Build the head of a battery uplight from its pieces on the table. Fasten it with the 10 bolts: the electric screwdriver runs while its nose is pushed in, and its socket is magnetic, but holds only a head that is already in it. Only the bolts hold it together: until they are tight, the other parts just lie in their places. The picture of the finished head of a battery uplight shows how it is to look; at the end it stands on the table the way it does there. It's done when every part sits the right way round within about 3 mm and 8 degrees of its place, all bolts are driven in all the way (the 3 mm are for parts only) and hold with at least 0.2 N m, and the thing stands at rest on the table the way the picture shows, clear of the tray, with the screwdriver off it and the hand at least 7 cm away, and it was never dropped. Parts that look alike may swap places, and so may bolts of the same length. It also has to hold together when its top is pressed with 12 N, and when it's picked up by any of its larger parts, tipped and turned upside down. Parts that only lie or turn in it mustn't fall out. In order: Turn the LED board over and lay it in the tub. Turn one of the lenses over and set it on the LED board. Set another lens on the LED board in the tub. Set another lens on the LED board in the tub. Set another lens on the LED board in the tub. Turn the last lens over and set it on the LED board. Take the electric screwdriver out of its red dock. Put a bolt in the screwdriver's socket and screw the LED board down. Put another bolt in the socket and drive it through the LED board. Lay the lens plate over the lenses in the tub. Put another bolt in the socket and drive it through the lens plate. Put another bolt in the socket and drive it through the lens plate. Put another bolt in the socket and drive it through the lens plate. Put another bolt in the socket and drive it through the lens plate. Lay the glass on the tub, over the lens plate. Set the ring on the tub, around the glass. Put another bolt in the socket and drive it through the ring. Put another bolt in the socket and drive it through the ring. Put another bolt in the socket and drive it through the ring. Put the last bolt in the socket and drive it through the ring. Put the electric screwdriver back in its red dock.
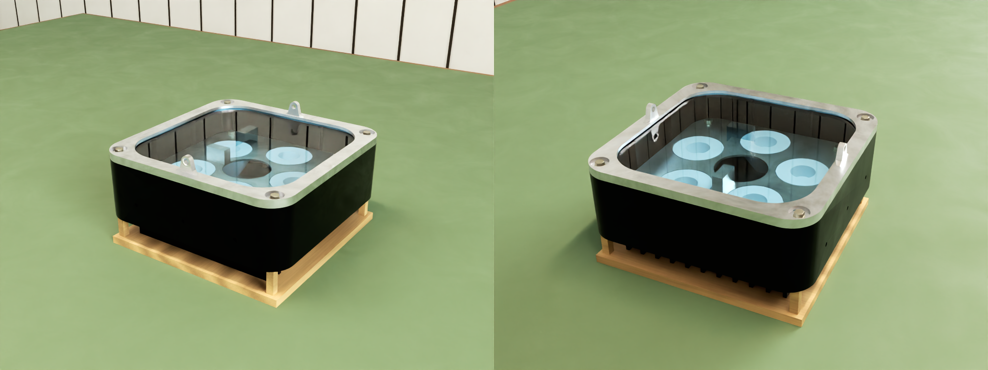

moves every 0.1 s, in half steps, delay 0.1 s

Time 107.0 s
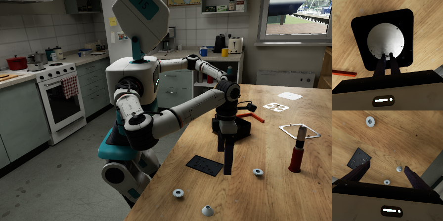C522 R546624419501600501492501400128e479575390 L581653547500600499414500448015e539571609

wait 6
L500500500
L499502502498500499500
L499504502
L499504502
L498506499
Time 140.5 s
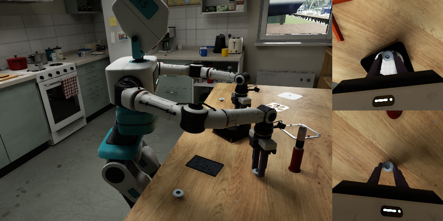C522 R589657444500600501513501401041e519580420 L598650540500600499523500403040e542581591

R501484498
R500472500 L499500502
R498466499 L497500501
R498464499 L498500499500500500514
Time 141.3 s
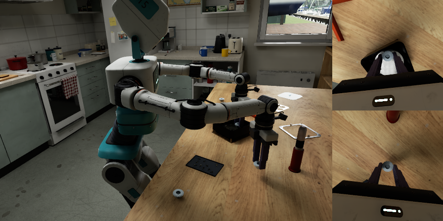C522 R589646443500600501513501401041e518575418 L598650540500600499523499403045e542581591

L500500500
hold
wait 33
R500498500
R500490500 L500494500
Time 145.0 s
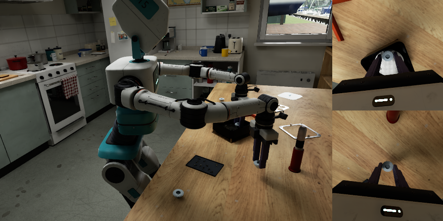C522 R589646443500600501513501401041e518575418 L598651540500600499523499403045e542581591

R500478500 L500486500
R500464500 L500468500
R500452500 L500454500
R499446502 L498444499
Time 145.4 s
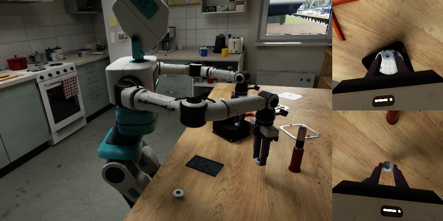C522 R589640443500600501513501401041e518572418 L598645540500600499523499403045e542578592

R499450502 L496442498e502466505
R500460500e503478504 L497454501
R500474500499500502500 L501470503500500500500
R502484501 L502486501
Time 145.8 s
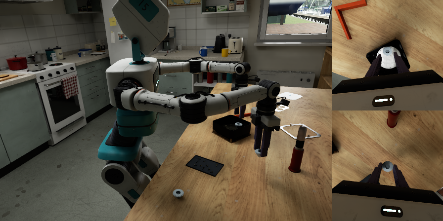C522 R589630443500600501513501401041e519568419 L597634540500600499522499403045e543571592

hold
hold
hold
hold
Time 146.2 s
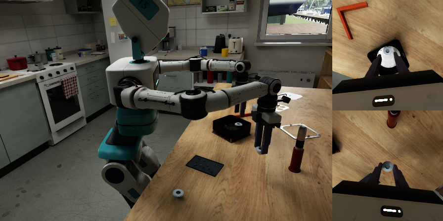C522 R589629444499600501513501401041e519567419 L597634540500600499522499403045e543572592

L500500500
R501502503 L501500503 B500500505
R506500510500498500500 L498500512500498500500 B500500512
R513500523500496500500 L497500526500496500500 B500500520
R516500534498494499500 L496500532500494500500 B500500528
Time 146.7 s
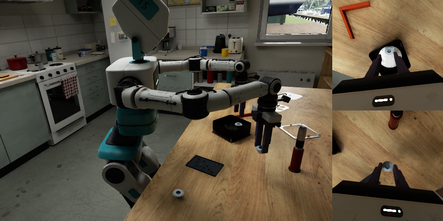C522 R592629448499600501516501401041e524568424 L597634546500600499526499403045e540572598

R517500536498492499500 L494500536500492500500 B500500536
R517498536500492500500 L492500536500492500500 B500500544
R515498535501494498500 L493500535500494500500 B500500550
R512500533501494498500 L490500531499494502500 B500500556
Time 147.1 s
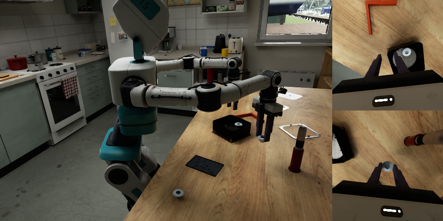C522 R603629474499600501533501406041e539567442 L591634571501600500542499409045e527572617

R509500530500494500500 L489500528499494502500 B500500562
R506500531500494500500 L488500526500496500500 B500500567
R504500530499496497500 L488500523500496500500 B500500571
R503500524499496497500 L488500518500496500500 B500500575
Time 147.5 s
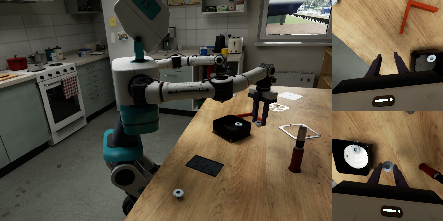C522 R611629512499600501554501416041e555567468 L576634603501600499562499421045e504573636

R500498521500496500500 L490500515500496500500 B500500578
R500498516 L491500513500496500500 B500500579
R500500513501498498500 L493500510 B500500580
R500500509501498498500 L493500505 B500500581
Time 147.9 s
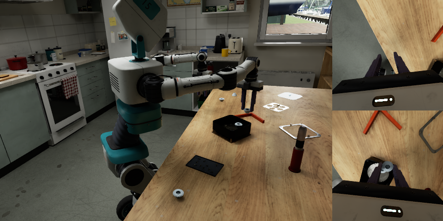C522 R608629556499600500574501433041e565567500 L551634635501600499581499441045e473573648

R499500506 B500500581
L499500502499498502500 B500500580
R499500497 B500500578
R502500492 L505498496500502500500 B500500575
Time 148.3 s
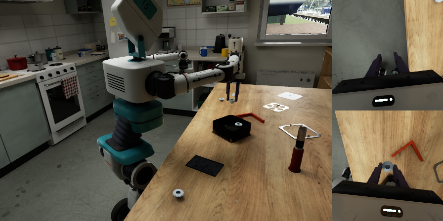C522 R596629595499600500589501454041e568567530 L521634657501600499593499464045e442573650

R506500489500502500500 L510498494 B500500572
R509500487 L514500494502502501500 B500500567
R511500483500504500500 L517500493502504501500 B500500562
R515500481502506501500 L520500493500504500500 B500500556
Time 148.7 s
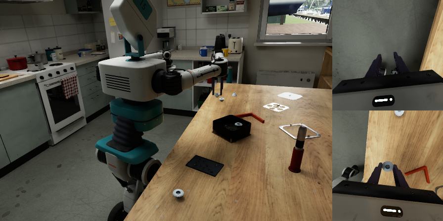C522 R579629623499600499596501473041e566567552 L493634669501600500598499483045e419573645

R516498479 L523500492500504500500 B500500550
R520500476500504500500 L527500492500506500500 B500500544
R520500475500506500500 L529500493500506500500 B500500537
R523500474500506500500 L531500494500506500500 B500500529
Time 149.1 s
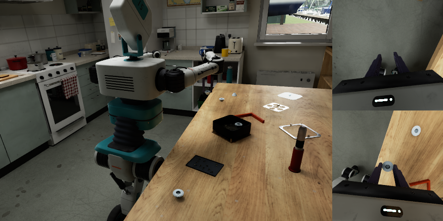C522 R567629637499600500599501484041e566568563 L477634673501600500600499493045e408573640

R526500473500506500500 L533500493500506500500 B500500521
R529500472499508502500 L538498493502506501500 B500500513
R528500470499508502500 L538498493502508501500
R525500470500506500500 L535500494500508500500
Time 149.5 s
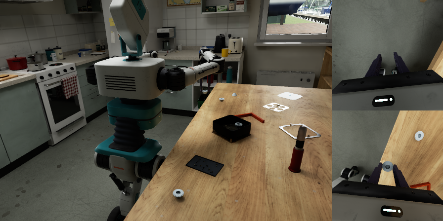C522 R567629638499600500599501484041e570568563 L476634673501600500600499494045e411573637

R521500477500506500500 L526500494
R511500488 L515500497500502500500
R505500496 L507500499
R501500498
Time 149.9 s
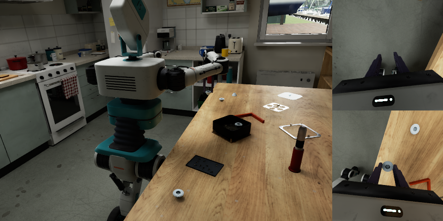C522 R570629633499600500598501481041e572568559 L481634672501600500600499491045e415573636

hold
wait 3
R500500500
hold
B506500500
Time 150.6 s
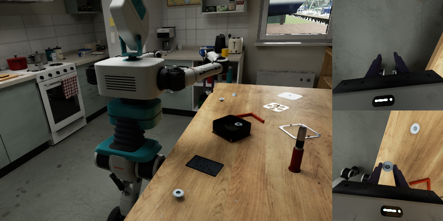C522 R571629633499600500598501481041e572568559 L482634672501600500600499491045e415573636

B518500500
B531500500
B542500500
B550500500
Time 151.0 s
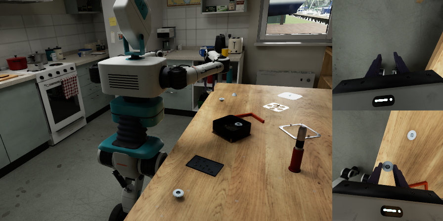C522 R575629644499600500598501481041e577568570 L486634683501600500600499491045e420573647

B557500500
B561500500
B563500500
B562500500
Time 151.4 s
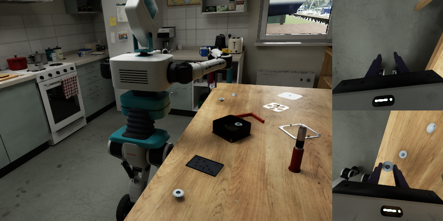C522 R585629669499600500598501481041e587568595 L496634708501600500600499491045e430573672

B558500500
B552500500
B543500500
B533500500
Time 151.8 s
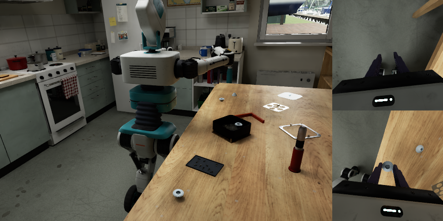C522 R595629691499600499598501481041e596568616 L505634729501600499600499491045e439573693

B522500500
B510500500
R499498497 L501498498 B502500498
R505498491 L506498497 B499500492
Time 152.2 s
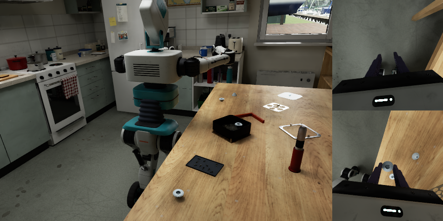C522 R597629696499600499598501480041e598568622 L508634735501600499600499491045e442573699

R513500484500504500500 L516498495500504500500 B499500485
R520500479500506500500 L526500494500506500500 B500500478
R520500475500506500500 L529500493500506500500 B501500471
R520500475500506500500 L530500491500506500500 B501500465
